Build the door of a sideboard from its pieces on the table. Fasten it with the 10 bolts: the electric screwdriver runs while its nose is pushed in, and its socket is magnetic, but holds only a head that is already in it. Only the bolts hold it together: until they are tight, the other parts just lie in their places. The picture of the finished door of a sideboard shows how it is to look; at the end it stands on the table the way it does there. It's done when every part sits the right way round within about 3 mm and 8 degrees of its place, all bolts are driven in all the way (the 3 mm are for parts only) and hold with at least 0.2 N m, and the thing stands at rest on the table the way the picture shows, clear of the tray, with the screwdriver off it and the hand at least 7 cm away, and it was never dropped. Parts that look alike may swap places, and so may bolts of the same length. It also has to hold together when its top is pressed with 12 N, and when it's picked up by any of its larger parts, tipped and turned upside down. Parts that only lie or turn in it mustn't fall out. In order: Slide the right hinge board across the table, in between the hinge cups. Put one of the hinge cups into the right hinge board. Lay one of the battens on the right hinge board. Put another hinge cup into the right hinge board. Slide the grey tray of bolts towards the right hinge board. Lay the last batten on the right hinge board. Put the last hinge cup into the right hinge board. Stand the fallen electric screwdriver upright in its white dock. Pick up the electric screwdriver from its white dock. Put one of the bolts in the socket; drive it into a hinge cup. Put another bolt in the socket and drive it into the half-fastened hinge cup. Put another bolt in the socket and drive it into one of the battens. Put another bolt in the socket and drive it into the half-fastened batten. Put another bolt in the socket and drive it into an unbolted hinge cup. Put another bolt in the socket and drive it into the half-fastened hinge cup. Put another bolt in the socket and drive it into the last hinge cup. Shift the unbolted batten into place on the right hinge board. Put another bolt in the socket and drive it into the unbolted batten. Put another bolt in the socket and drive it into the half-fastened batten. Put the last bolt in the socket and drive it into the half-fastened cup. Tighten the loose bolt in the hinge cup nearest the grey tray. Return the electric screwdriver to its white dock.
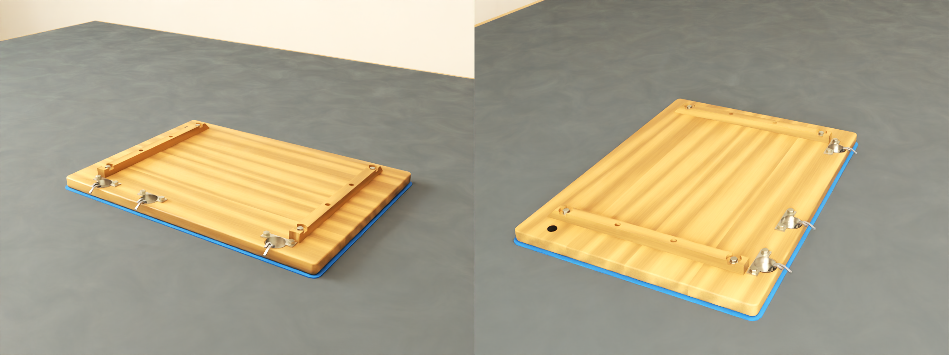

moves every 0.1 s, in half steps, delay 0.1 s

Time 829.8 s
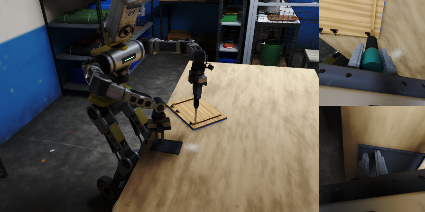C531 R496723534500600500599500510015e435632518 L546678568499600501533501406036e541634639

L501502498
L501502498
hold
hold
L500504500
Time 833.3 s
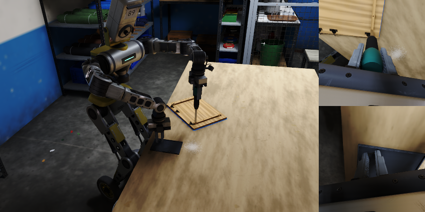C531 R496723534500600500599500510015e435632518 L546679568499600501533501406036e541635638

hold
L502498501
hold
Le493570486
hold
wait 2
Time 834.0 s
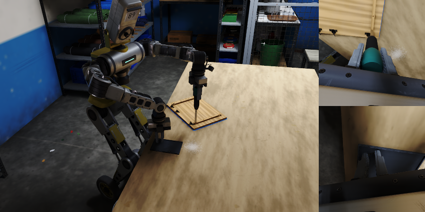C531 R496723534500600500599500510015e435634518 L547679568499600500533501406036e540644637

L497506500
L498512499
L500516500
L500518500
L500518500
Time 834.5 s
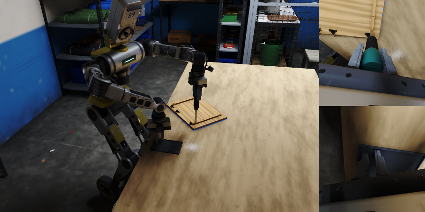C531 R496723534500600500599500510015e435634518 L546680568499600500533500406036e540645637

hold
hold
L502512501
hold
hold
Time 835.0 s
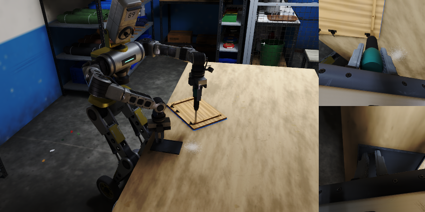C531 R496723534500600500599500510015e435634518 L546681568499600500533500406036e540645637

L499512502
L498512499
hold
L501512498
hold
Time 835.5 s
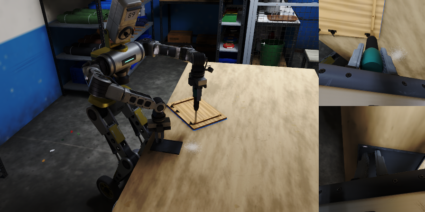C531 R496723534500600500599500510015e435634518 L546681568500600500533501406036e540645637

L500512500
hold
hold
hold
hold
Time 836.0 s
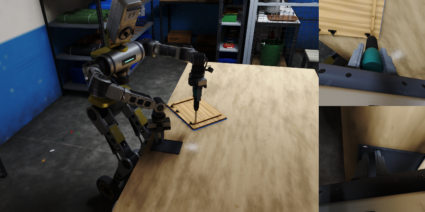C531 R496723534500600500599500510015e435634518 L546681568499600500533501406036e540645637

Le491548489
L500512500
hold
L502510501
hold
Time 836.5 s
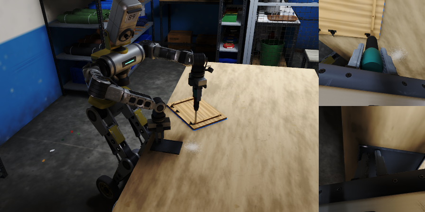C531 R496723534500600500599500510015e434635518 L546681568500600500533500406036e539651635

hold
L500512500
hold
hold
L500512500
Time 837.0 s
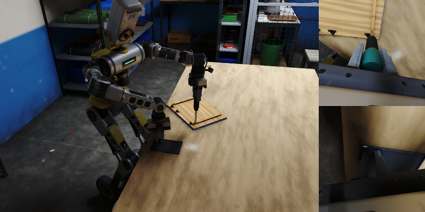C531 R496723534500600500599500510015e434635518 L546681568499600500533500406036e539651635

hold
R501496498
R501492498
R501488496 L500512500
R501488490
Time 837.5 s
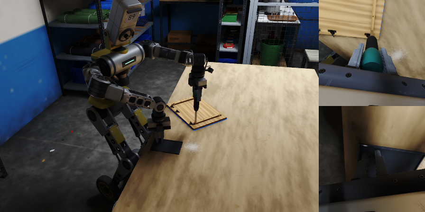C531 R496722534500600500599500510015e434634518 L546681568499600500533500406036e539651635

R501496487
R501504490 L500512500
R500510494
R500512497
L500512500
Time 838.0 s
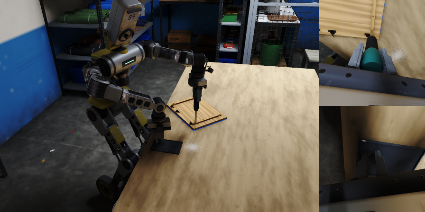C531 R496722531500600500599500510015e433635517 L546682568499600500533500406036e539651635

R500504500500500500504
hold
R500502500500500500514
R500502500500500500508 L500512500
hold
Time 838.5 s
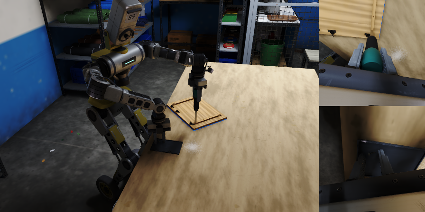C531 R496723531500600500599500510027e433635517 L546682568499600500533500406036e539651635

hold
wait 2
R503500500
R503498500
R501494498
R500486500500498500500
